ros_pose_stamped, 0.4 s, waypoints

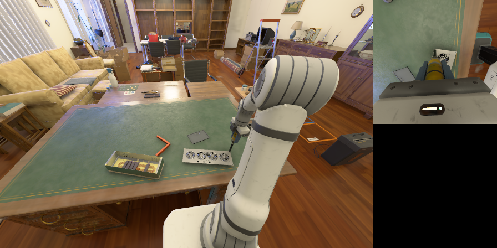R 462 -204 158, 0 0 -100, -100 -3 0, 33. Base. Camera 7 140 709, 74 -9 -66, -12 -99 0
pose: {position: {x: 0.4624, y: -0.2040, z: 0.1578}, orientation: {x: -0.718, y: 0.696, z: 0.000, w: 0.003}}
gripper: {position: 0.0325}
base: {forward: 0.0000, left: 0.0000, turn_left: 0.000}

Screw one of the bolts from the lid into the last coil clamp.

pose: {position: {x: 0.4625, y: -0.2040, z: 0.1499}, orientation: {x: -0.718, y: 0.696, z: 0.000, w: 0.003}}
gripper: {position: 0.0000}
base: {forward: -0.0001, left: 0.0000, turn_left: 0.000}
